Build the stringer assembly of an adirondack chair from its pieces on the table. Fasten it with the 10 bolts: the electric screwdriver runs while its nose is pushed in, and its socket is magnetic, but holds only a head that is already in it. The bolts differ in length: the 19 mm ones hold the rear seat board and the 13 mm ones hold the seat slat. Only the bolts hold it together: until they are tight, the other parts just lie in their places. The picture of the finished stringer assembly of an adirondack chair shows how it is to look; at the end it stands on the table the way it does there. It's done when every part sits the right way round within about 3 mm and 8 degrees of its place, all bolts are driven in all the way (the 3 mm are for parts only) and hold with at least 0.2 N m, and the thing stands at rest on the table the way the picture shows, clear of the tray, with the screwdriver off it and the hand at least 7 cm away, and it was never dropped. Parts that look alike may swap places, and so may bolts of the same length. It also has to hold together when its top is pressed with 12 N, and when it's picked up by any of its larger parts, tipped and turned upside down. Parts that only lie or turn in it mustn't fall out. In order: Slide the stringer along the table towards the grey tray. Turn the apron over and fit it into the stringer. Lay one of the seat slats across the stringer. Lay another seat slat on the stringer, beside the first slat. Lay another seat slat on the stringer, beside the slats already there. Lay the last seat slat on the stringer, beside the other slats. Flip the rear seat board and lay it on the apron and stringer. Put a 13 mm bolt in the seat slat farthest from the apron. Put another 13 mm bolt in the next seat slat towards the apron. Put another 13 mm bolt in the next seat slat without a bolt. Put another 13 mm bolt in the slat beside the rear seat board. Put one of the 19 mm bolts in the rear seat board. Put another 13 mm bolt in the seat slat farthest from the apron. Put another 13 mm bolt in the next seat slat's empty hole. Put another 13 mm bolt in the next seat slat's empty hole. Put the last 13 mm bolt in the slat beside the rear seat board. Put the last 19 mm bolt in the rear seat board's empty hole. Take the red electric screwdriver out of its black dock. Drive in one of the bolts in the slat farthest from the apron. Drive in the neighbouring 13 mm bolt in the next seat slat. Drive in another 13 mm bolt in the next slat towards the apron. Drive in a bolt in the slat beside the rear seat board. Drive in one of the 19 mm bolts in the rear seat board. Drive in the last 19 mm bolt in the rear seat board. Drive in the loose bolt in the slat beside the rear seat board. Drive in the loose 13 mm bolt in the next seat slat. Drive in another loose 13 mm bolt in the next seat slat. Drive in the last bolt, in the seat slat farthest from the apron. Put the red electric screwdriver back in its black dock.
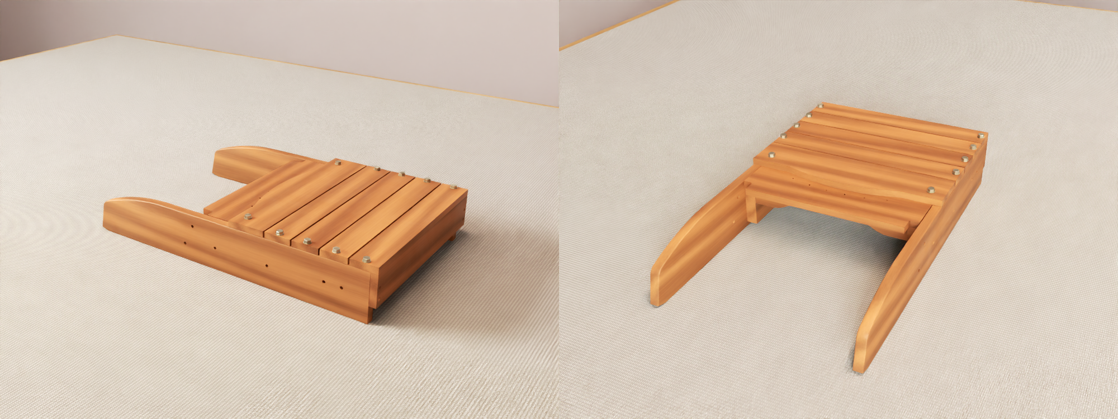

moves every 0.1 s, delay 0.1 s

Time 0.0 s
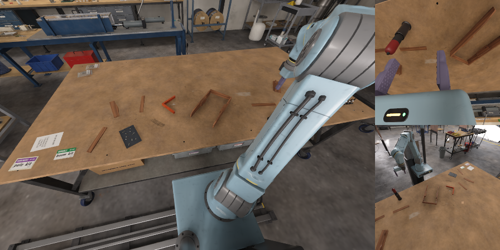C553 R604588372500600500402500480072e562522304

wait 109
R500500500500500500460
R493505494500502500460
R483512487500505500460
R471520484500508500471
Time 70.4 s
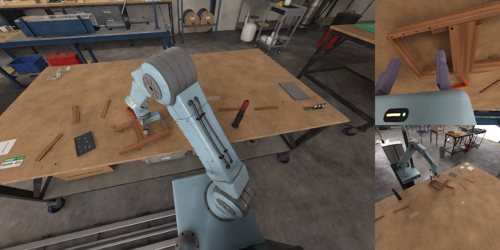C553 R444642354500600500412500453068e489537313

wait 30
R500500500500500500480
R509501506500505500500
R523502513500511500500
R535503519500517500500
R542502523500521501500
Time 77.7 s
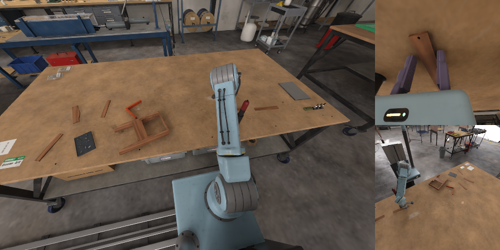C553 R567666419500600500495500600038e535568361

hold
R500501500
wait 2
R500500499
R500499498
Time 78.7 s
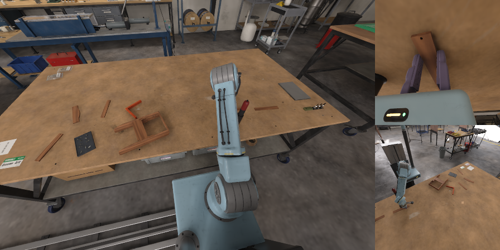C553 R567667418500600500496500600025e535568361

hold
R500500500500500500491
hold
hold
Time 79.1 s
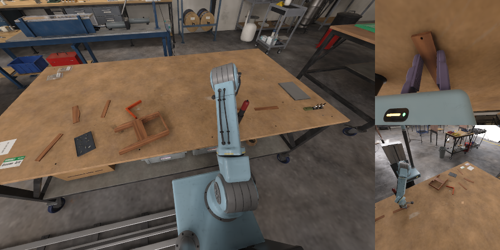C553 R567667418500600500495500600024e535568360

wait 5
R499495499500499500500
R496485498500498500500
R486479494500493500500
R471483486500485500500
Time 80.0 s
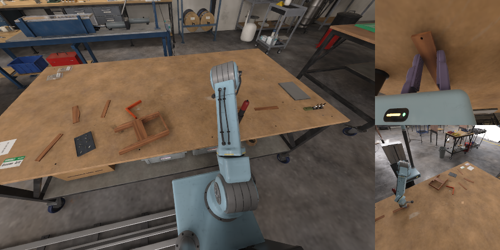C553 R565662418500600500493500600024e534566359

R460488479500479500500
R456491477500476500500
R455493479499476500500
R456494480499476500500
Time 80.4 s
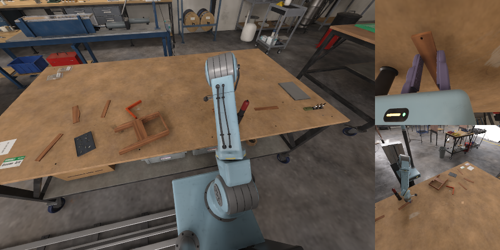C553 R548657409500600500462499592024e527555352

R456494479500476500500
R454494478500475500500
R453494478500475500500
R455494478500476500500
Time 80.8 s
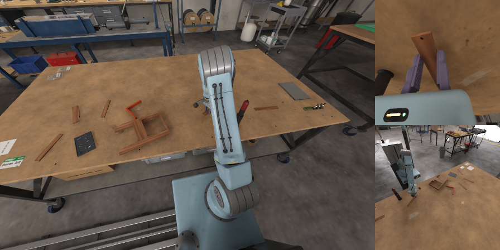C553 R529655400500600500431500572024e520547344

R456493478499476500500
R456493478499476500500
R455494478500476500500
R455494478500476500500
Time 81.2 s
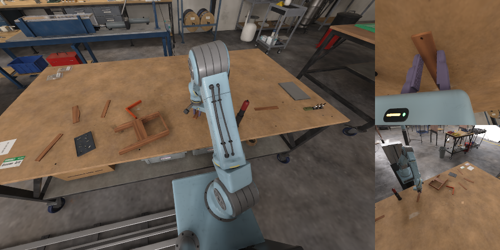C553 R509652390500600500409500542024e513541336

R455494479500476500500
R456494480500476500500
R455493479500476500500
R456492478500476500500
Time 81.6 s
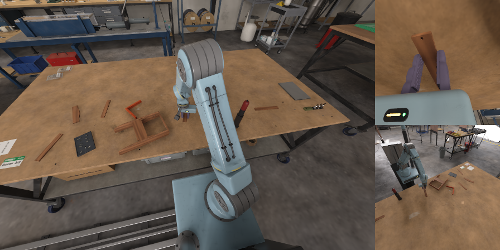C553 R492650382500600500401500511024e507538329

R457492478500476501500
R456493478500476501500
R457494478500476500500
R460498481500478500500
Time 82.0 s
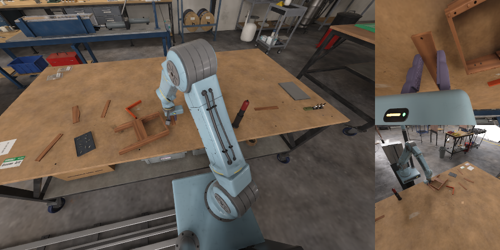C553 R471646371500600500404500471024e501536323

R469505486500484500500
R485512493500493500500
R497512498
R500507500
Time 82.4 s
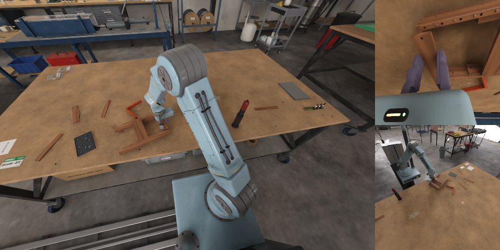C553 R460649366500600500412500453024e495538321

hold
hold
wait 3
R500504500
R500510500500500499500
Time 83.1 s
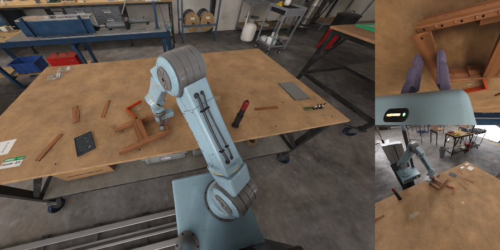C553 R460650366500600500412500453024e495539322

R500511500
R500507500
R500503500
R500503500
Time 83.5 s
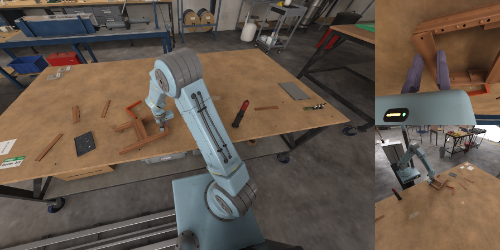C553 R460654366501600500412501453024e493541324

hold
R501502500
hold
R500501500
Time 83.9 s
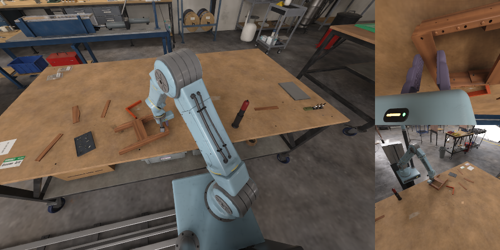C553 R460655366501600500412501453024e493542324

R500501500500500500500
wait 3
R500500499500500500515
R500500499500500500509
R500500500
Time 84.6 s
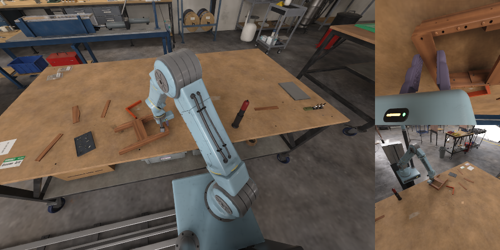C553 R460655366501600500412501453033e493542324

hold
hold
R499496500
R499491499500500500514
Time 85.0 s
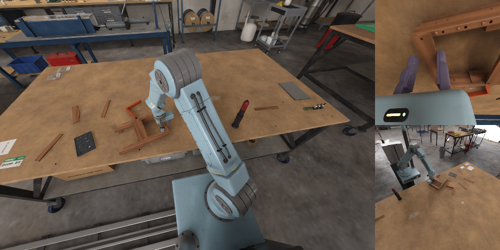C553 R460655366501600500412501453034e493542324

R504486499
R512483500
R520482501
R524483501
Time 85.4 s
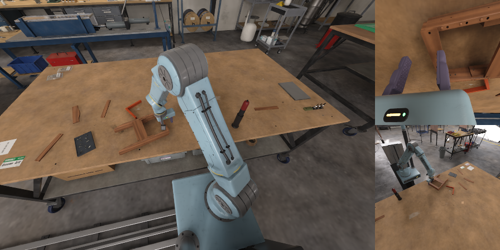C553 R464648366501600500412501453048e496538322

R521486501
R516490501499500501500
R509494501
R503498500
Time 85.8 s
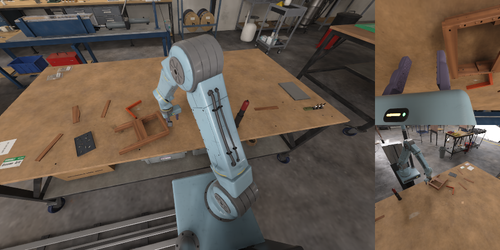C553 R472643366500600500412499453048e503533319

hold
hold
hold
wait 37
B500494500
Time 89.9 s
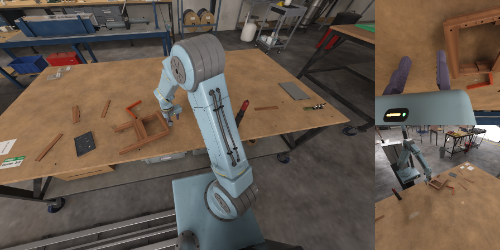C553 R472643366500600499412499453048e504533319

B500482500
B500466500
B500454500
B500449501
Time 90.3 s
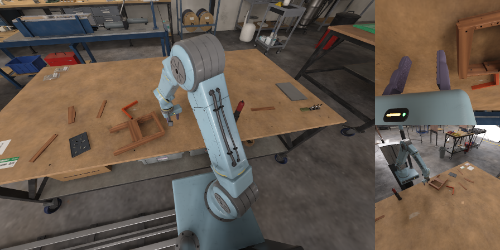C553 R472643366500600500412500453048e502533319

B500451501
B500459500
B500472500
B500488500
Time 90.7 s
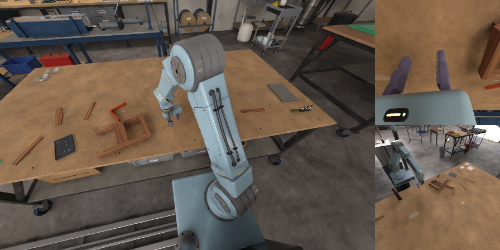C553 R472643366499600499412499453048e504533319

hold
hold
hold
hold
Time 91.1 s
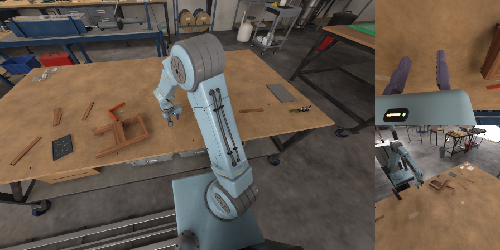C553 R472643366500600499412499453048e504533319

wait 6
R504497502500502500500
R515490506500507500500
R526483511500512500500
R535478514500516500500
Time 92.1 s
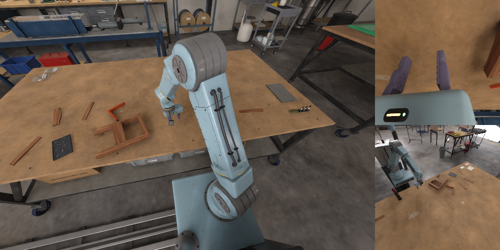C553 R475641367500600500410499457048e506532319

R541476517500519500500
R545476518500520500500
R545479519500520500500
R546482518500521500500
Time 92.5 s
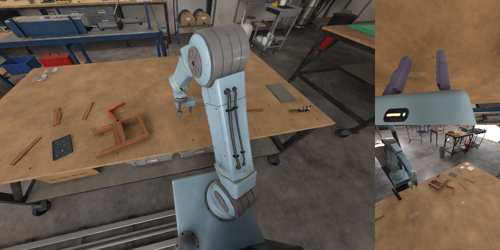C553 R492631374499600500402499483048e514527316

R548484518500522500500
R547487518500521500500
R547491519500521500500
R548495520500522499500
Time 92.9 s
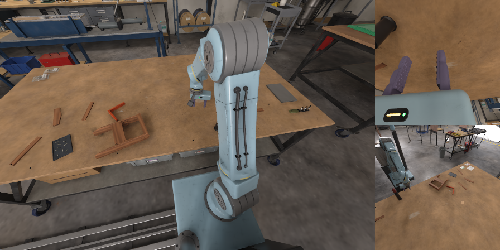C553 R512624382499600500401499515048e522526316

R549499521499523499500
R548502520500522500500
R549504520500522500500
R548506519500522500500
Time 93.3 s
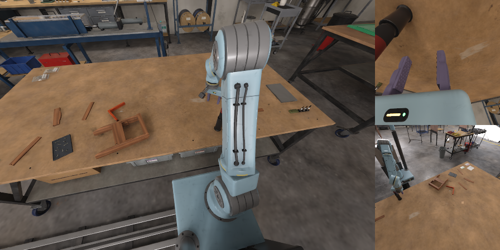C553 R533623391499600500412500547048e527528322

R548508519500522500500
R549510518500522500500
R548514518500522500500
R546518519500521499500
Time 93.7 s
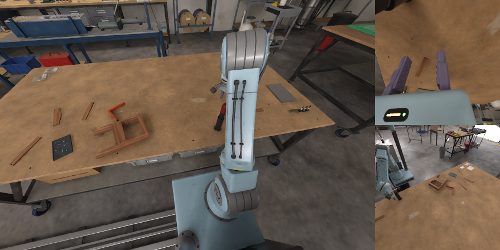C553 R554626400499600500432500573048e533534332

R544520519501520499500
R544522518501520500500
R545524517500520500500
R544527517500519500500
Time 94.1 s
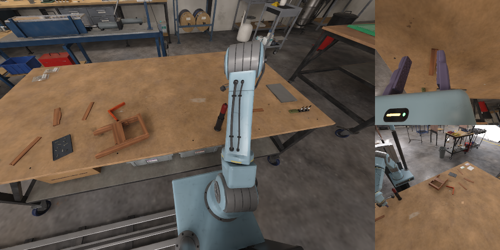C553 R574634408500600500458500591048e541545344

R541529517500518500500
R538531515500517500500
R529531511501514500500
R515526505
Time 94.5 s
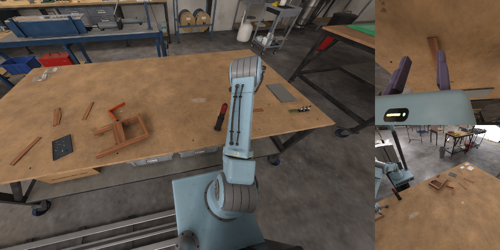C553 R592647415499600499484501599048e551560355

R504518501
R499509500
hold
hold
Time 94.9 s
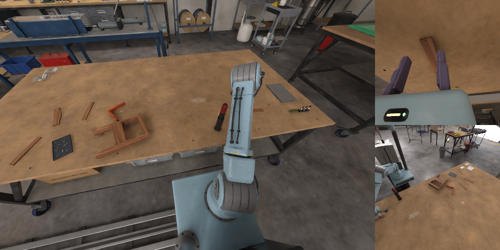C553 R596655416499600500490500600048e554565358

hold
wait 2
R501500500500501500490
R509506500500500500500
R517514499
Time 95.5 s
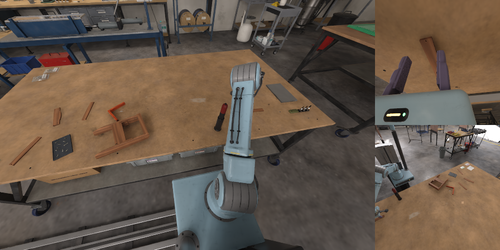C553 R596655416499600500491500600045e553565358

R519521499500499500500
R515522499
R509518499500499500500
R503513499
